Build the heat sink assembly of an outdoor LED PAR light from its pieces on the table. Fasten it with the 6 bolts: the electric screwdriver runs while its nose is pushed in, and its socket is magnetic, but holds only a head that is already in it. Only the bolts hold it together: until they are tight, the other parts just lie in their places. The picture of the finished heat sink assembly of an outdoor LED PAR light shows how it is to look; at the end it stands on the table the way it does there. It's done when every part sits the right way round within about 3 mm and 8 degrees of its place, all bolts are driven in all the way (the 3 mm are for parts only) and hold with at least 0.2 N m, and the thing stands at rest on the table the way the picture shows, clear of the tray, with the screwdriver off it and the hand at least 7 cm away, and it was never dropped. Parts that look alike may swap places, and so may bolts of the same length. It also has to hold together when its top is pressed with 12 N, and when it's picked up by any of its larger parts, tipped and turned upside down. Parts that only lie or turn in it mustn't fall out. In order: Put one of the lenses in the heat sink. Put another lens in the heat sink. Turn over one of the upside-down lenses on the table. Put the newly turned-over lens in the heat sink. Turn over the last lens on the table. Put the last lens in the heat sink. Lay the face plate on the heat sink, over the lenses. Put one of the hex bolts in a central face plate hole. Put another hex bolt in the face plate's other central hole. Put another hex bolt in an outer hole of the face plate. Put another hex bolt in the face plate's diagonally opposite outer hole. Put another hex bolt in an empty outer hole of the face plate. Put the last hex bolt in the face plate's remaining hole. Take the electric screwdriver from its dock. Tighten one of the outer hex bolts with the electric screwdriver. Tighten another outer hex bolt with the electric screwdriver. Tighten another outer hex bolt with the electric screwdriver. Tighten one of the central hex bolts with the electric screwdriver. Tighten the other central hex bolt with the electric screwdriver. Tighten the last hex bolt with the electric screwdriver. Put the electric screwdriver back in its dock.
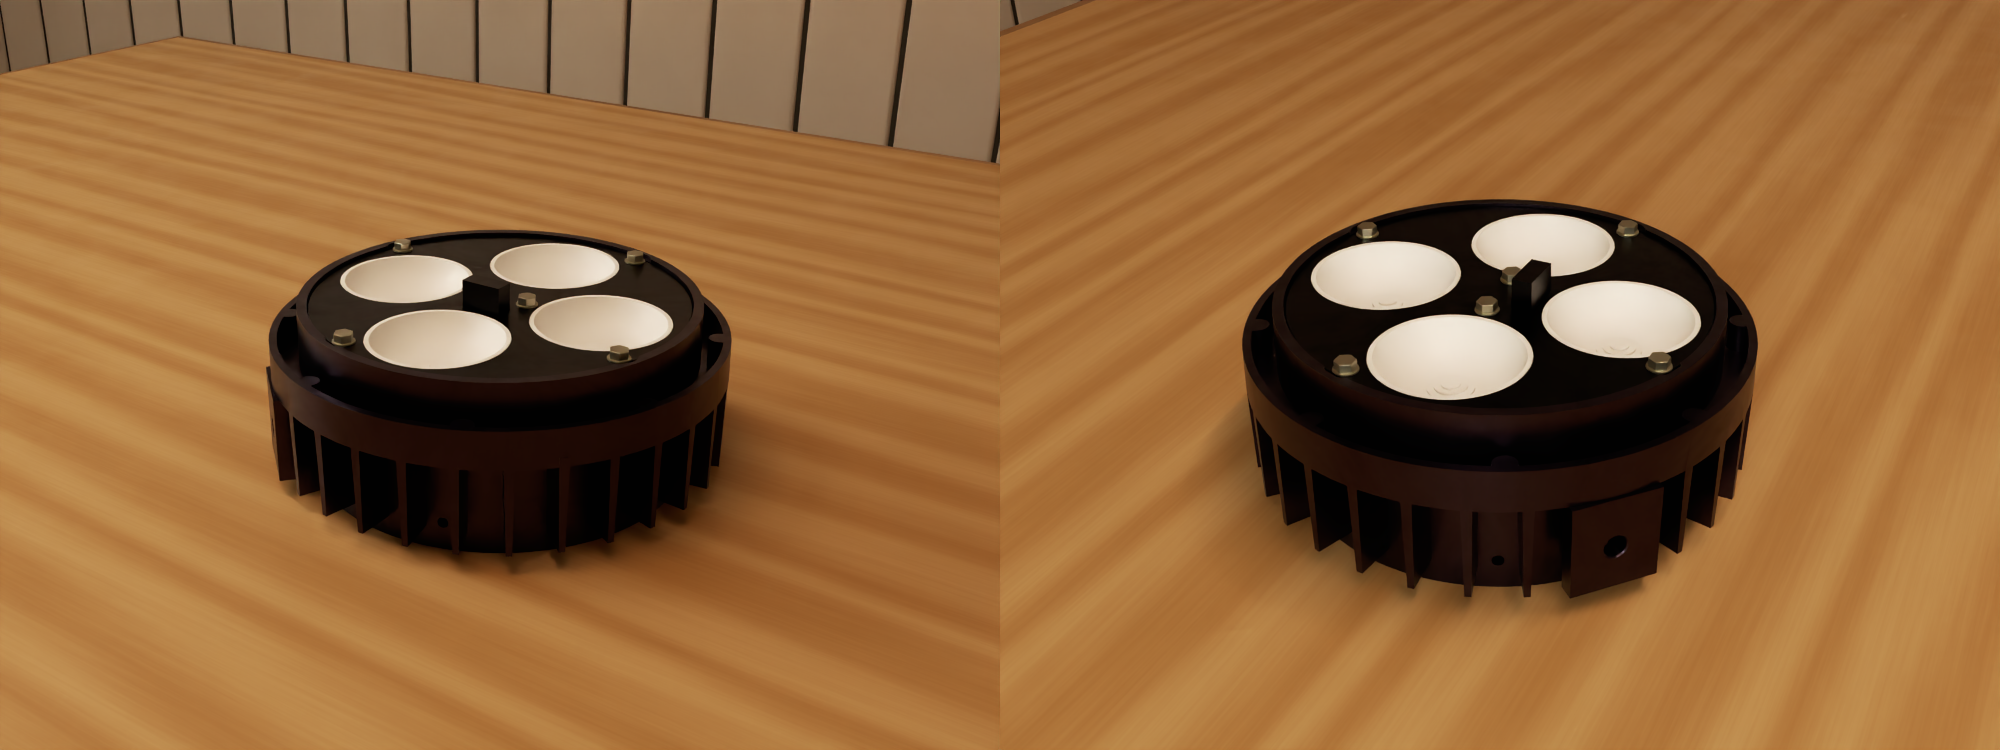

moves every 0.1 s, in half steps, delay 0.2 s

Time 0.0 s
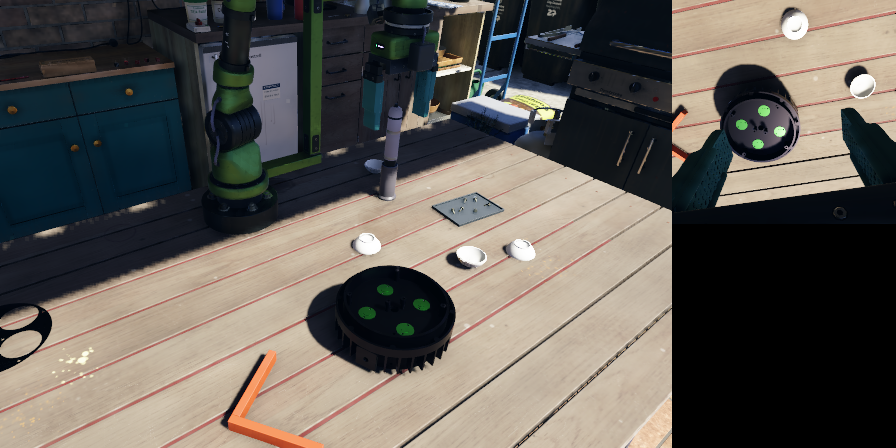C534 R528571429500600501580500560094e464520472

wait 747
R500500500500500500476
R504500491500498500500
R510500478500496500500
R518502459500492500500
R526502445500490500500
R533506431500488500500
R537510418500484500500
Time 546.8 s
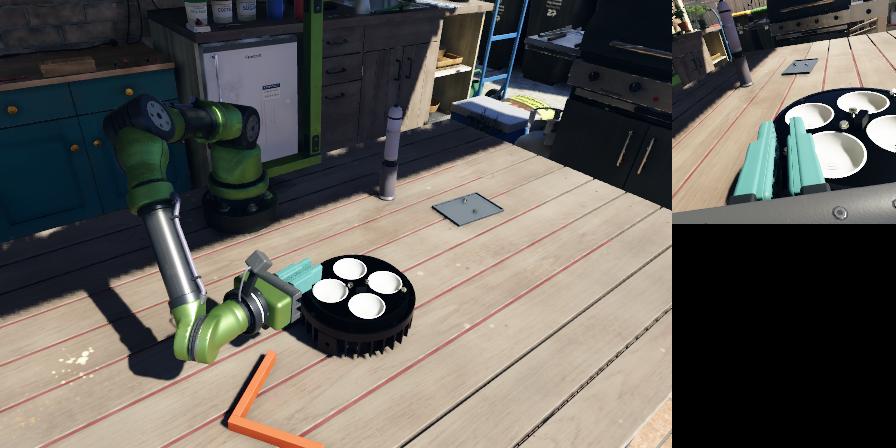C534 R498622402561510578579500438012e434567411

R509406501499496504500
R521404505498490511500
R534414507498484518500e527460521
R545432509496482524500
R550452512492480526500
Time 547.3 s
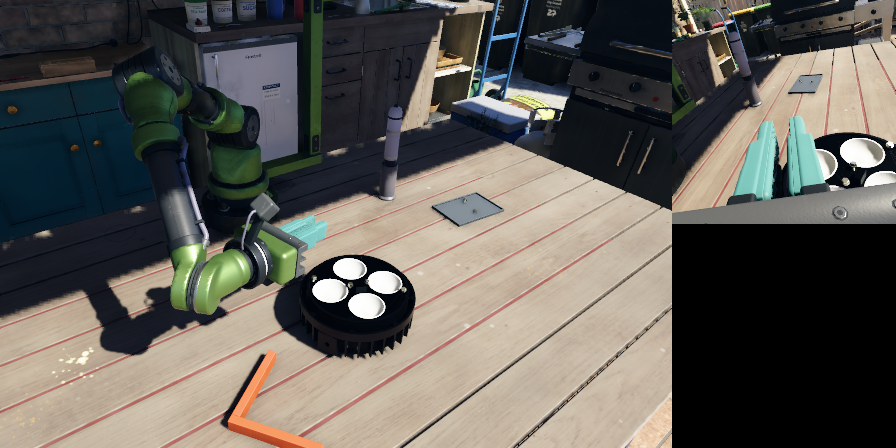C534 R501600402556516581582505443012e441552417

R554466517492478526500
R552478519489478526500
R551484521486480527500
R551488525485480526500
R548492528484480523500
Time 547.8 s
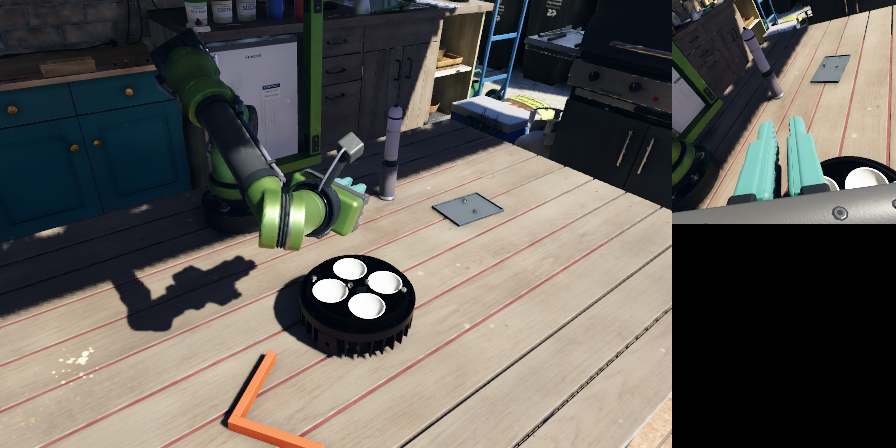C534 R515589407532535588588522459012e456549419

R547494527483482525500
R546494532481482524500
R544496538478482521500
R544498542476482520500
R545500543475482519500
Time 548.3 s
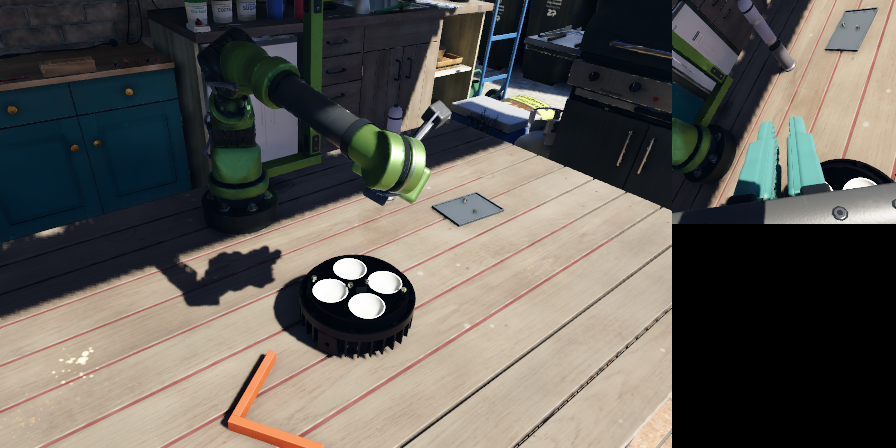C534 R529587415505554584588537470012e472548422

R544502545474482516500
R544502549473484515500
R545502551469484513500
R545504551469484510500
R544506552468484507500
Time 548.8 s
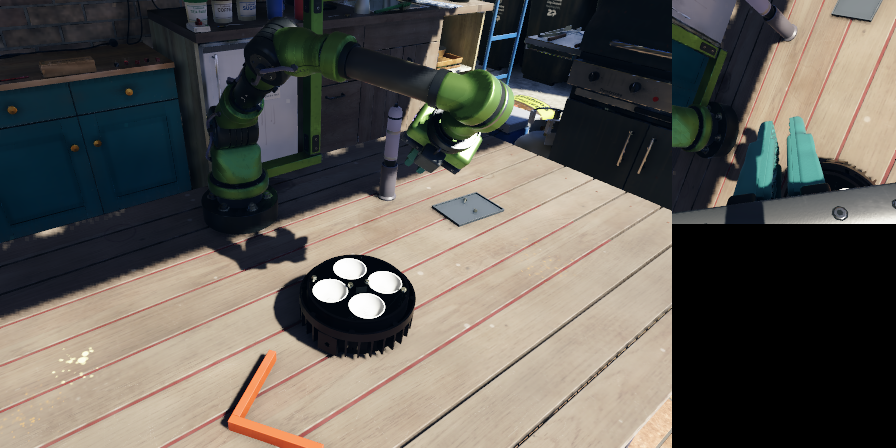C534 R541588429482573566585545474012e486546432

R543506554468484505500
R546508556467484502500
R551512560468486500500
R557514561469486496500
R563518563468486490500
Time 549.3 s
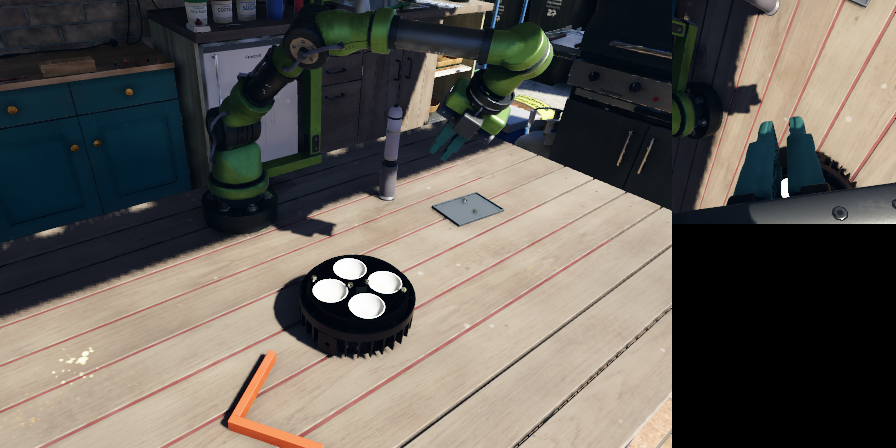C534 R553590444469588537587542474012e498544446

R567522565469486488500
R567526568470486487500
R567530572474486485500e537520545
R566534574476488481500
R561544574479488481500
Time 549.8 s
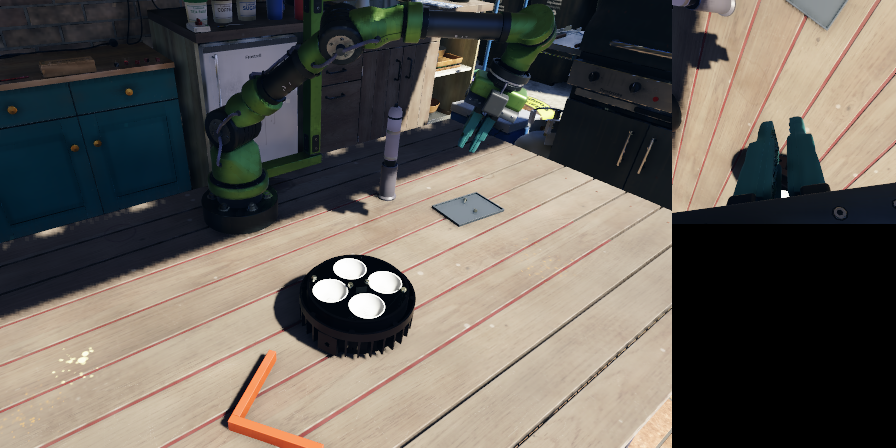C534 R571596462475597505594526476012e509547460

R556552570484488481500
R549566563487490484500
R540580554489492485500
R529590542494494488500
R521594526497496491500e519532494
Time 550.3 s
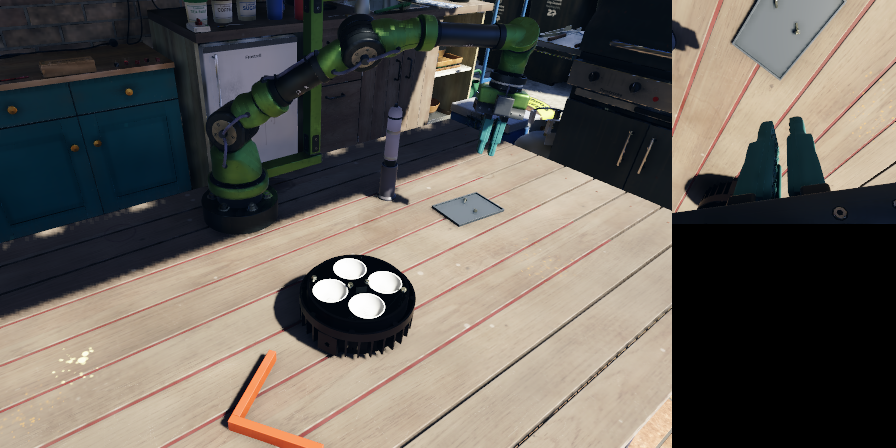C534 R586611481491599486598507483012e516554471

R511590515
R507580507
R503568502
R500556500
R500546500
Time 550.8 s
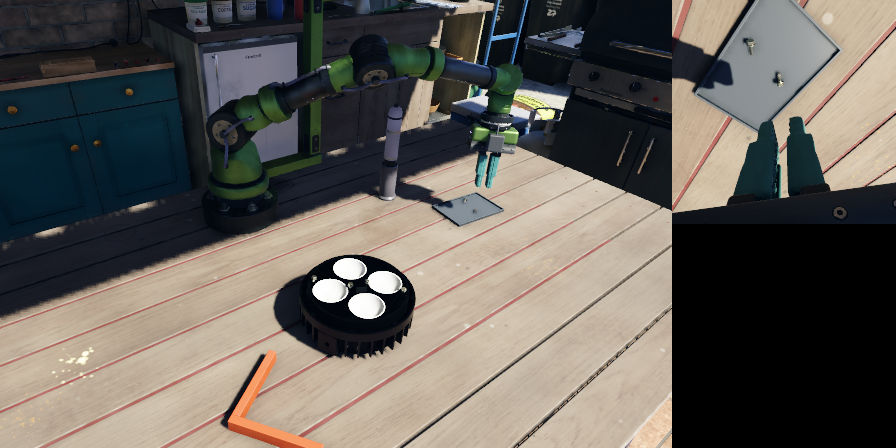C534 R590636487497599483599501486012e521562470

R500538500
R499524502498498499500
hold
R500500500500500500500
hold
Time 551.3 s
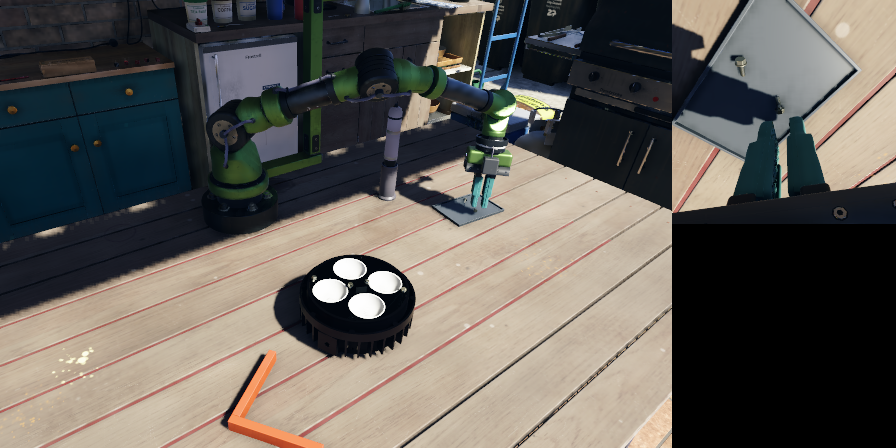C534 R590644488497598483599500486012e523565470

hold
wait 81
R500502500
R500512500500502500500
R500522500
R500522500500502500500
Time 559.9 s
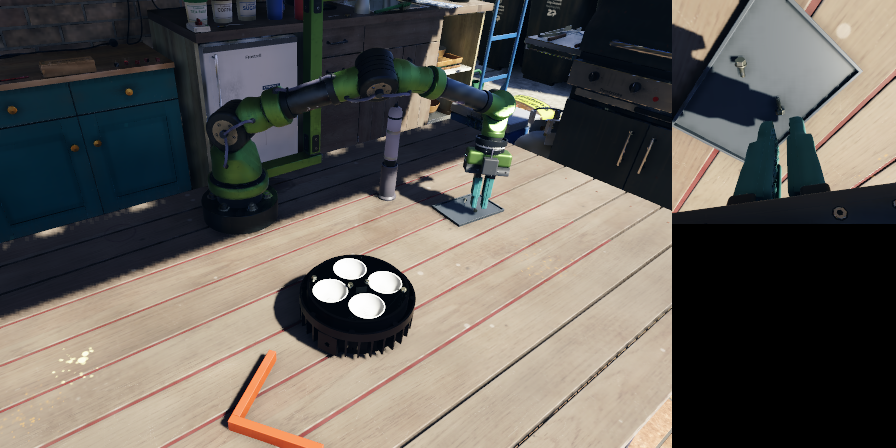C534 R590645487497599483599501486012e523566470

R500516500
R500508500500502500500
hold
R500500500
hold
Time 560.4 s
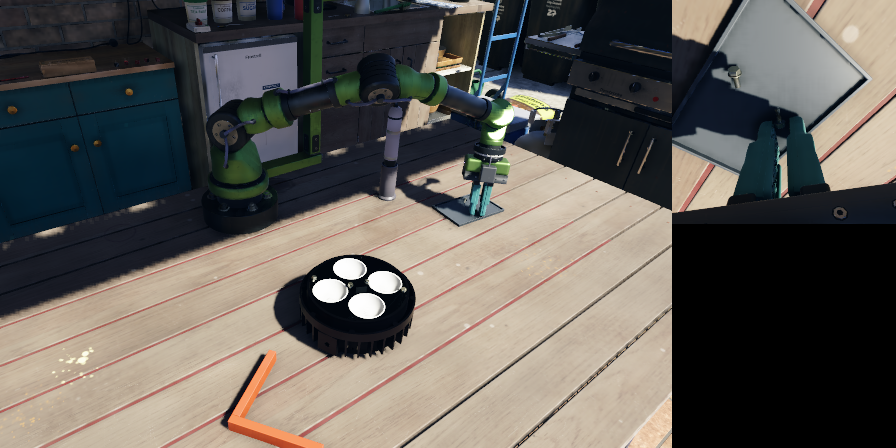C534 R590649487497598483599501484012e524568470

hold
R500500500501500498488
hold
R500500500500500500500
R500500500
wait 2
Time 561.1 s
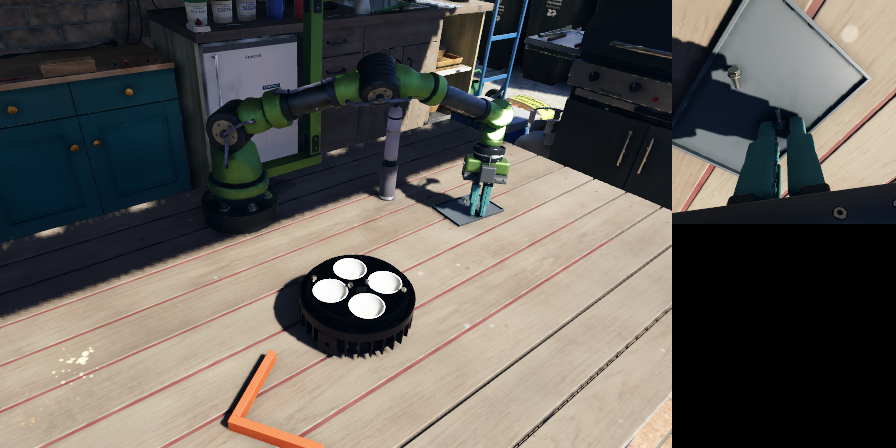C534 R590649487497599483599500484008e524567469

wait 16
R500492500
R500476500
R498458499e492482494
R496442495
R489434478496502502500
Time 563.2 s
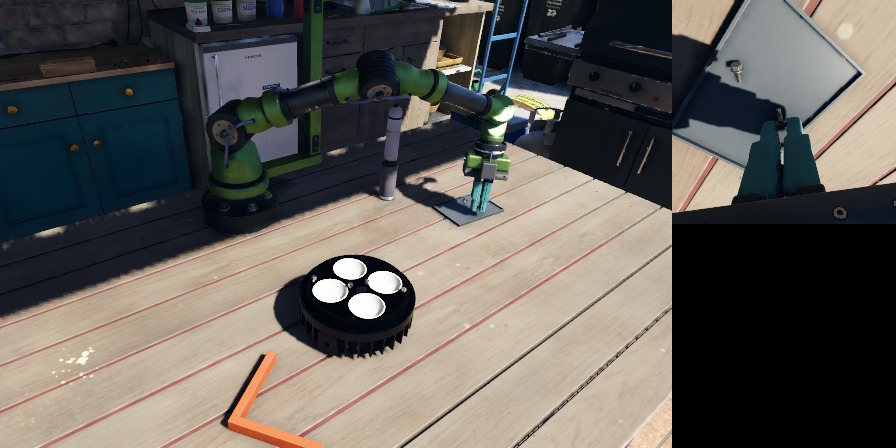C534 R590644487497599483599500484008e523565469

R476432457492506504500
R461442437485508507500
R449456419483510508500
R440468410482512509500e463456470
R434476409480512511500
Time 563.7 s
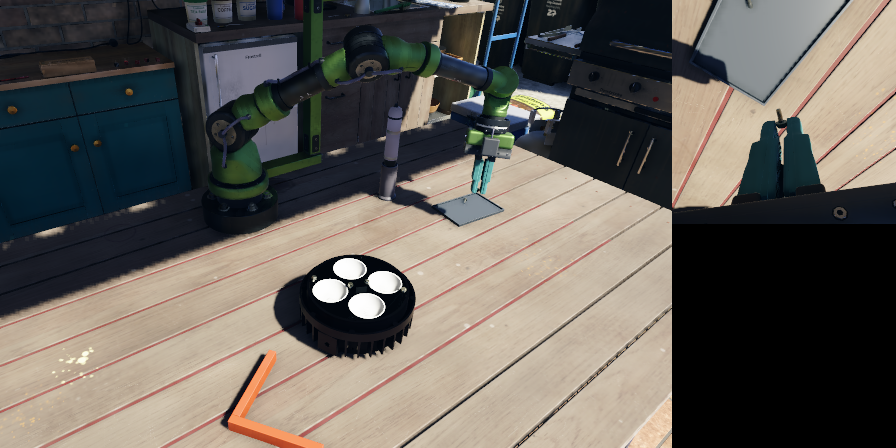C534 R582628474493596474598502479008e515553465

R434482413479512510500
R432486415479514510500
R431490416478514511500
R431490416477514513500e472478488
R427490419475514512500
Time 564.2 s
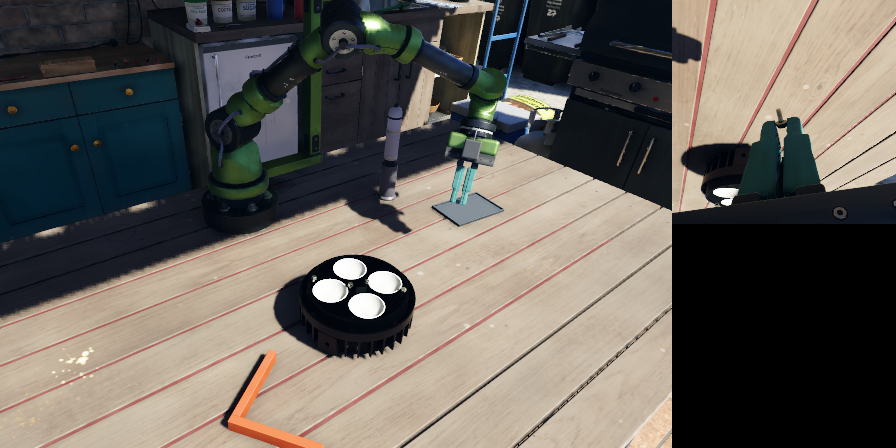C534 R564623449480589458594505466008e504542460

R425492422475516512500
R420492426475516512500
R416496432475516512500
R413498440475516512500e476486493
R414500448476514510500
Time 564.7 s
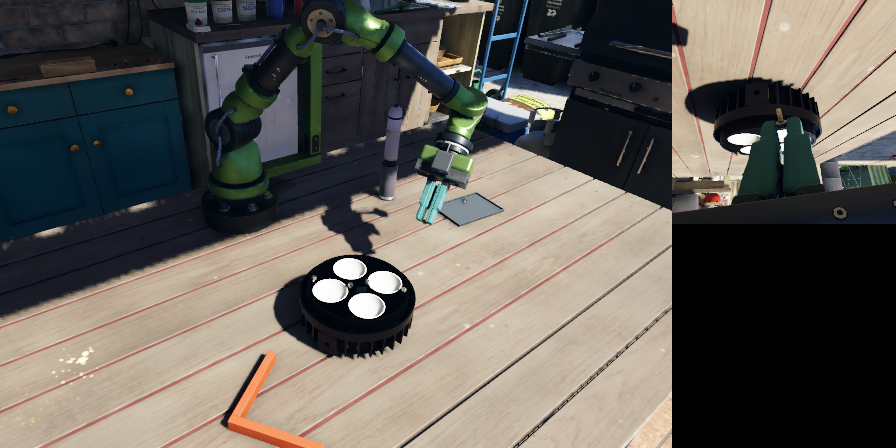C534 R542621428464574443587505451008e497537458

R421502460479512510500
R428502467482512509500
R438506474483510508500
R449512482487508505500
R465516491492506504500
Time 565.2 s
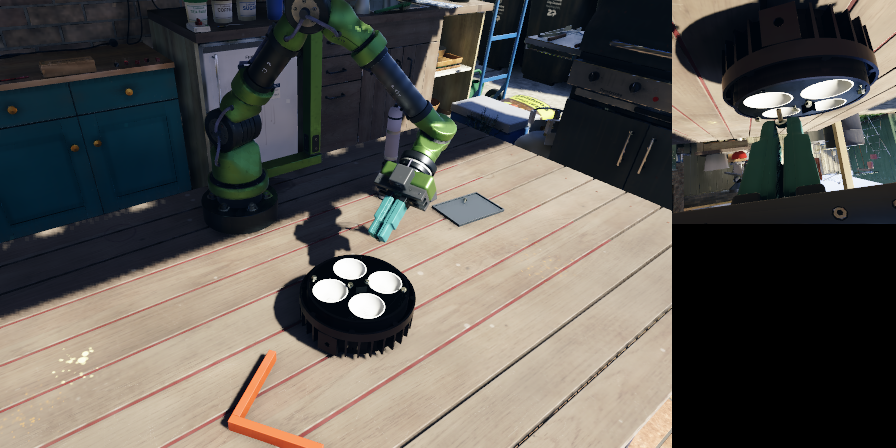C534 R520622416450557434580501440008e493534458

R483518496495504504500
R494516498
hold
hold
hold
